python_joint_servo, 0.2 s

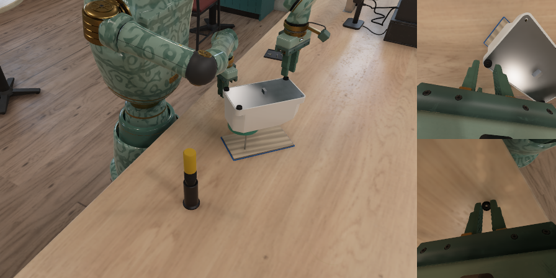R joints 90 -1 -104 106 -134 96 17, 330 68 29, 0 0 -100, -89 46 0, 16. L joints 110 8 -89 67 135 -115 82, 577 20 226, 1 -1 -100, -27 -96 1, 28. Torso joints 246. Base. Camera 834 -935 786, -37 65 -66, 87 50 1
right.servo_j([1.573, -0.015, -1.813, 1.848, -2.344, 1.680, 0.303])
right.gripper.move(0.016)
left.servo_j([1.917, 0.136, -1.558, 1.168, 2.349, -2.005, 1.429])
left.gripper.move(0.028)
torso.move(0.246)
base.move(0.000, 0.000, 0.000)

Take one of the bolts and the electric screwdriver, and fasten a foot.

right.servo_j([1.644, -0.005, -1.757, 1.853, -2.277, 1.720, 0.257])
right.gripper.move(0.000)
left.servo_j([1.890, 0.226, -1.504, 1.239, 2.317, -2.010, 1.281])
left.gripper.move(0.010)
